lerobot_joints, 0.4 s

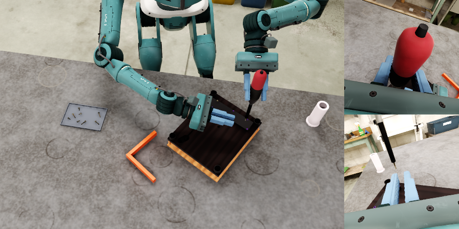R joints 59 13 -58 66 -64 32 -63, 619 101 889, 33 94 -13, 94 -33 -3, 11. L joints 93 39 -75 99 -133 68 55, 640 147 1040, 86 -11 -50, -13 -99 0, 34. Torso joints 267. Base. Camera 1181 -144 1830, -54 6 -84, 10 100 0
{"right_j1.pos": 58.7, "right_j2.pos": 12.7, "right_j3.pos": -57.5, "right_j4.pos": 65.6, "right_j5.pos": -64.1, "right_j6.pos": 32.1, "right_j7.pos": -62.7, "right_grip.pos": 10, "left_j1.pos": 93.1, "left_j2.pos": 39.3, "left_j3.pos": -75.4, "left_j4.pos": 98.8, "left_j5.pos": -133.3, "left_j6.pos": 68.1, "left_j7.pos": 55.2, "left_grip.pos": 31, "t1.pos": 266.7, "forward.pos": 0.0, "left.pos": 0.0, "turn_left.pos": 0.0}

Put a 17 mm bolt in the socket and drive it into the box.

{"right_j1.pos": 79.3, "right_j2.pos": 19.2, "right_j3.pos": -87.7, "right_j4.pos": 76.5, "right_j5.pos": -91.8, "right_j6.pos": 19.9, "right_j7.pos": -5.0, "right_grip.pos": 10, "left_j1.pos": 90.5, "left_j2.pos": 42.1, "left_j3.pos": -75.9, "left_j4.pos": 101.7, "left_j5.pos": -135.5, "left_j6.pos": 67.5, "left_j7.pos": 56.9, "left_grip.pos": 9, "t1.pos": 255.0, "forward.pos": -0.1, "left.pos": 0.1, "turn_left.pos": 0.0}
